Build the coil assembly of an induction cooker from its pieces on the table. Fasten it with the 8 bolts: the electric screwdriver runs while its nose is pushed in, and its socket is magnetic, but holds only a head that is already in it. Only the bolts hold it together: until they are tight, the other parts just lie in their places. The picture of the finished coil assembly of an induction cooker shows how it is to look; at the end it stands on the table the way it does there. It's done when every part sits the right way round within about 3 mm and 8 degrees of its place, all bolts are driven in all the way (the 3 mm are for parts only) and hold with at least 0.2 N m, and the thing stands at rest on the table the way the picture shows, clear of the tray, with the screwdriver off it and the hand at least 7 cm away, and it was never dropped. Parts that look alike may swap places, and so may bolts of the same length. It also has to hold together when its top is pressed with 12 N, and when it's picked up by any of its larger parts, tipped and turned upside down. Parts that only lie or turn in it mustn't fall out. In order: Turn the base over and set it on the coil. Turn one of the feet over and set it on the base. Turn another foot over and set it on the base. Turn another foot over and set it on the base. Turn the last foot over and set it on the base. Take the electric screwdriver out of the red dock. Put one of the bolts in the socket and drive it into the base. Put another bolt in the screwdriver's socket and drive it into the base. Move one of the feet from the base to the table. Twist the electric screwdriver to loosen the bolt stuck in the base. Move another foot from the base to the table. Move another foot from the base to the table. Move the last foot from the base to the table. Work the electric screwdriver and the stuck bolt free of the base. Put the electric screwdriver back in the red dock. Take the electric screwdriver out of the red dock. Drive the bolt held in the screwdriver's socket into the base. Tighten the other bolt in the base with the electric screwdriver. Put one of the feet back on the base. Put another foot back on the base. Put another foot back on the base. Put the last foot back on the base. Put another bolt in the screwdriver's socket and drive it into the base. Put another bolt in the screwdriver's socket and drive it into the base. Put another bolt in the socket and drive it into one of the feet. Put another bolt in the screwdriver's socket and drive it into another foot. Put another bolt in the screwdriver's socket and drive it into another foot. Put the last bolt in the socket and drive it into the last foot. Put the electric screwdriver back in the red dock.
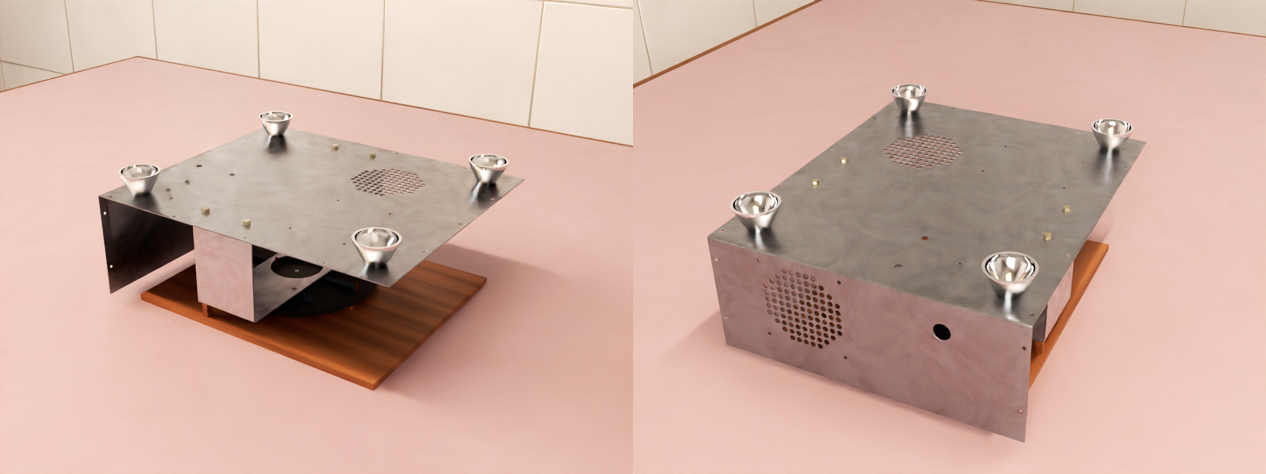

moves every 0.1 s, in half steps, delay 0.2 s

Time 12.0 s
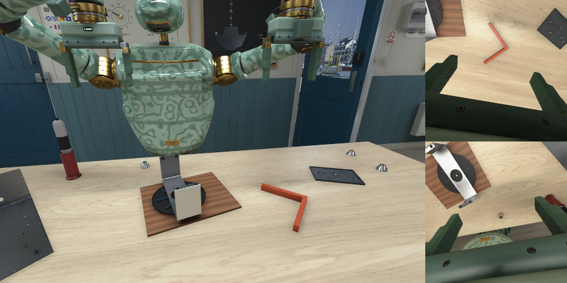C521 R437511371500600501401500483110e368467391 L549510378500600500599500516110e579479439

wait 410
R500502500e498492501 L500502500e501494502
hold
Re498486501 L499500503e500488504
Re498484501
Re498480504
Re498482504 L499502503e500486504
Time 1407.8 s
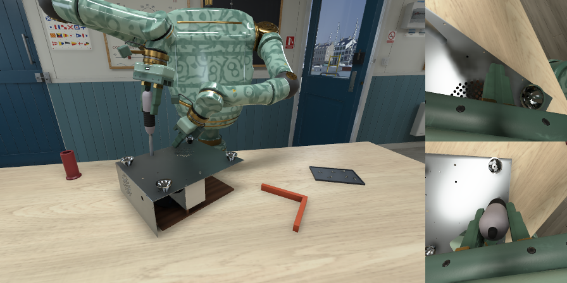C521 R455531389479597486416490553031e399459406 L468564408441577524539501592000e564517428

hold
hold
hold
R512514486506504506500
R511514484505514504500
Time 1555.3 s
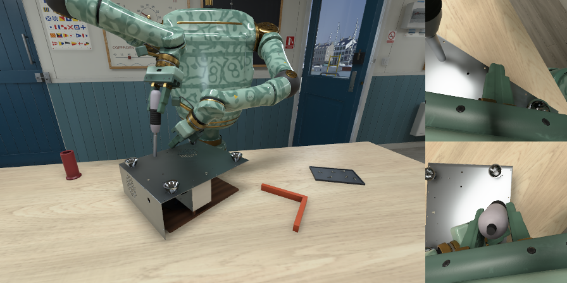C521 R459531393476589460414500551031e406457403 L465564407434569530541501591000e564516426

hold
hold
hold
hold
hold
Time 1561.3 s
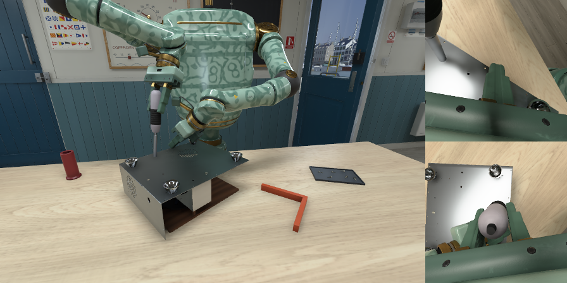C521 R459531393476589460414499551031e406457403 L465564407434569529541501591000e564516426

hold
hold
hold
hold
hold
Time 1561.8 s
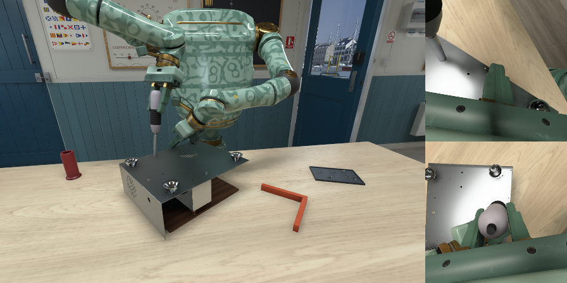C521 R459531393476589460414499551031e406457403 L465564407434569529541501591000e564516426

hold
hold
hold
hold
hold
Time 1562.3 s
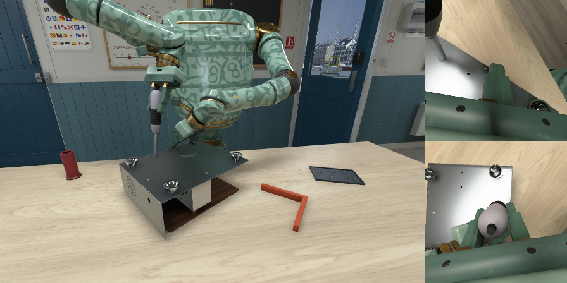C521 R459531393476589460414499551031e406457403 L465564407434569530541501591000e564516426

hold
hold
hold
hold
hold
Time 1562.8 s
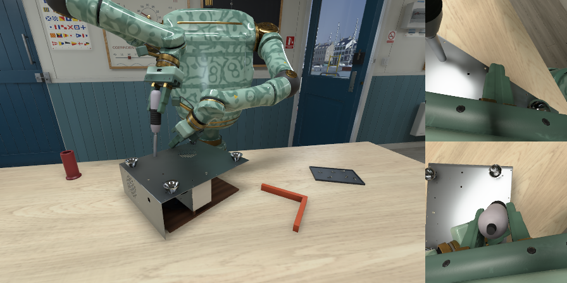C521 R459531393476589460414499551031e406457403 L465564407434569529541501591000e564516426

hold
hold
hold
hold
hold
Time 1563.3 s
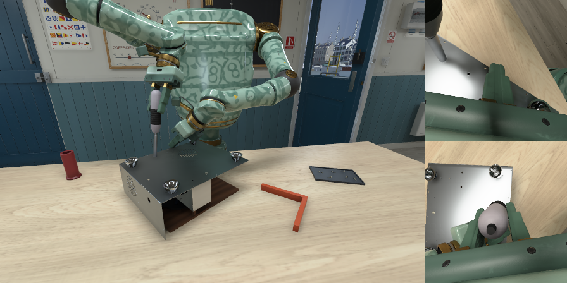C521 R459531393476589460414499551031e406457403 L465564407434569529541501591000e564516426

hold
hold
hold
hold
hold
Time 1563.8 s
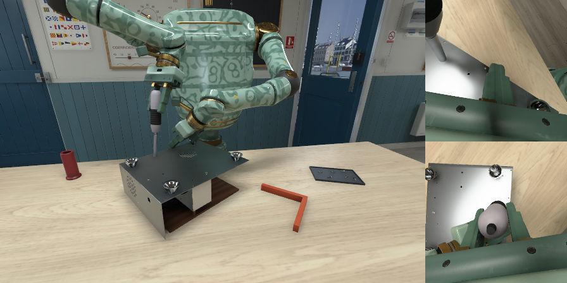C521 R459531393476589460414499551031e406457403 L465564407434569529541501591000e564516426

hold
hold
hold
hold
hold
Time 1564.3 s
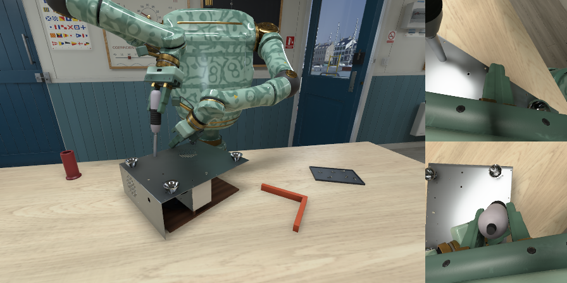C521 R459531393476589460414499551031e406457403 L465564407434569529541501591000e564516426

hold
hold
hold
hold
hold
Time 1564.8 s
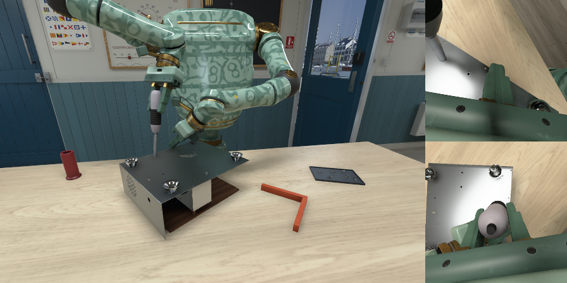C521 R459531393476589460414499551031e406457403 L465564407434569529541501591000e564516426

hold
hold
hold
hold
hold
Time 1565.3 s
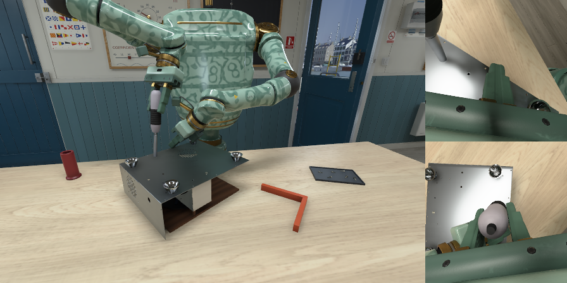C521 R459531393476589460414499551031e406457403 L465564407434569530541501591000e564516426

hold
hold
hold
hold
hold
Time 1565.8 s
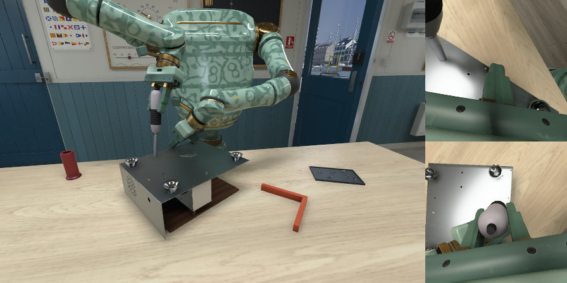C521 R459531393476589460414499551031e406457403 L465564407434569529541501591000e564516426

hold
hold
hold
hold
hold
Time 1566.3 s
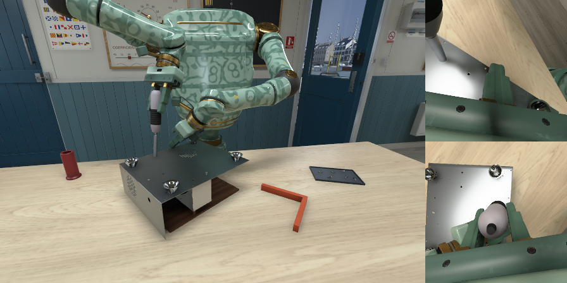C521 R459531393476589460414500551031e406457403 L465564407434569529541501591000e564516426

hold
hold
hold
hold
hold
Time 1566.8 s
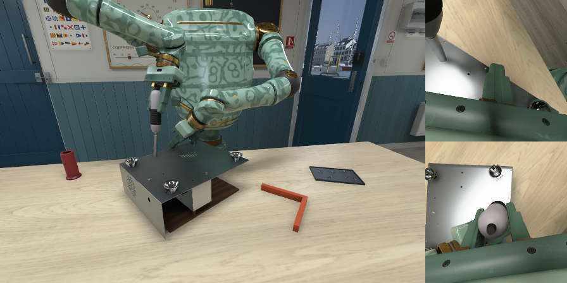C521 R459531393476589460414499551031e406457403 L465564407434569529541501591000e564516426

hold
hold
hold
hold
L504526502
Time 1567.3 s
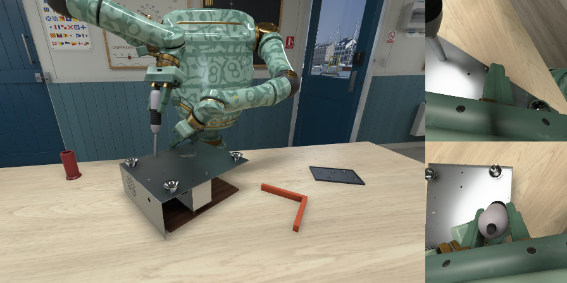C521 R459531393476589460414500551031e406457403 L465564407434569530541501591000e564516426

hold
hold
hold
hold
hold
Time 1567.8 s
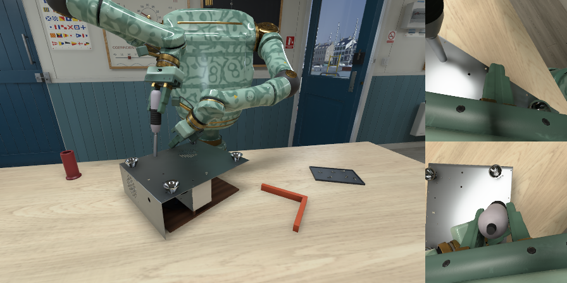C521 R459531393476588460414499550031e406457403 L465564407434569529541501591000e564516426

hold
hold
hold
hold
hold
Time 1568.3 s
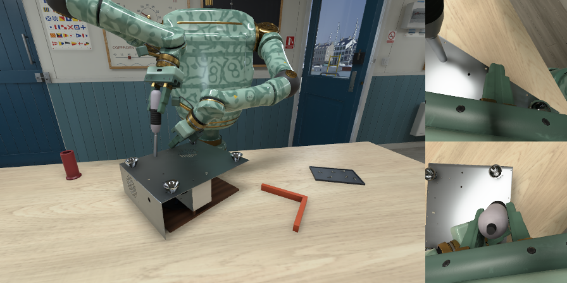C521 R459531393476589460414499551031e406457403 L465564407434569529541501591000e564516426

hold
hold
hold
hold
hold
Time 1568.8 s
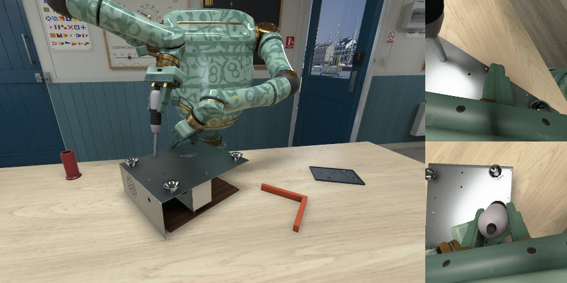C521 R459531393476589460414499551031e406457403 L465564407434569529541501591000e564516426

hold
hold
hold
hold
hold
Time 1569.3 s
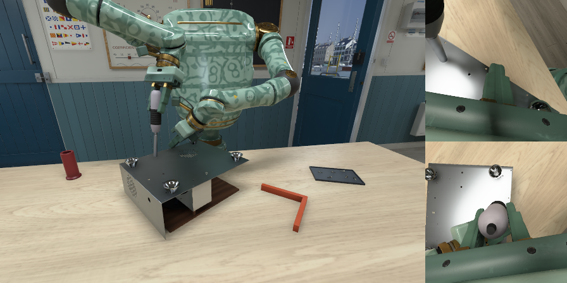C521 R459531393476589460414500550031e406457403 L465564407434569529541501591000e564516426

hold
hold
hold
hold
hold
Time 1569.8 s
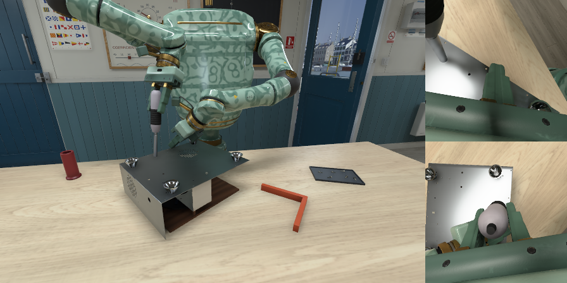C521 R459531393476589460414499550031e406457403 L465564407434569529541501591000e564516426

hold
hold
hold
hold
hold
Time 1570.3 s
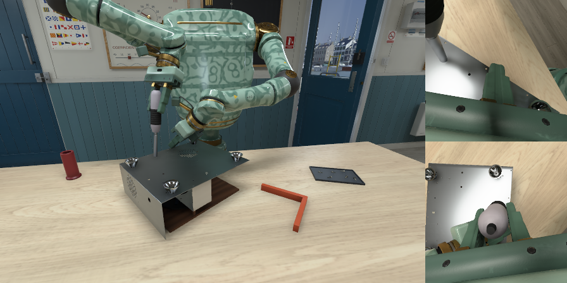C521 R459531393476589460414500551031e406457403 L465564407434569529541501591000e564516426

hold
hold
hold
hold
hold
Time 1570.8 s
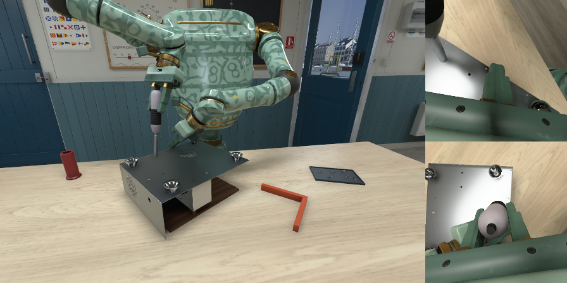C521 R459531393476589460414499551031e406457403 L465564407434569529541501591000e564516426

hold
hold
hold
hold
hold
